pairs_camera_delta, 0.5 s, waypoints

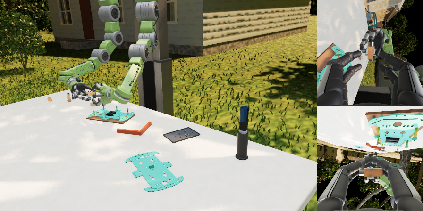R -398 -51 1485, 69 50 -53, 65 -10 76, 0, tips 18 -6 145, 18 5 145, -18 36 146, -18 -37 146. L -341 -61 1442, -67 -4 74, -4 -99 -9, 41, tips 18 29 147, 18 -29 146, -18 -29 146, -18 29 146. Base. Camera 550, -5 -94 -33

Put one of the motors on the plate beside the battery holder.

R: position x=+0 y=-1 z=+1 thumb thumb_x=+0 thumb_y=+13 thumb_z=-6 index index_x=+0 index_y=-19 index_z=-11 middle middle_x=+0 middle_y=-24 middle_z=-6 ring ring_x=+0 ring_y=+24 ring_z=-5 | L: position x=-33 y=-4 z=+36 rotation rx=+0.0 ry=-2.1 rz=+0.2 grip=+1 thumb thumb_x=+0 thumb_y=+0 thumb_z=+0 index index_x=+0 index_y=+0 index_z=+0 middle middle_x=+0 middle_y=+0 middle_z=+0 ring ring_x=+0 ring_y=+0 ring_z=+0 | base forward=+0 left=+0 turn_left=+0.0
